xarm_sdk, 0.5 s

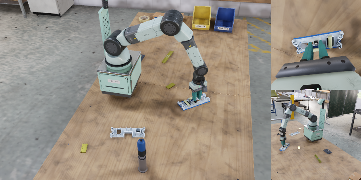R 484 -29 51, 0 0 -100, -78 -63 0, 22. Camera 523 -1309 1183, -24 72 -65, 96 27 -5
arm.set_servo_cartesian([484.3, -29.4, 51.4, 179.8, -0.2, -51.0])
arm.set_gripper_position(199)

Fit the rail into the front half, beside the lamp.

arm.set_servo_cartesian([473.8, -11.0, 72.9, 179.8, -0.2, -53.5])
arm.set_gripper_position(380)
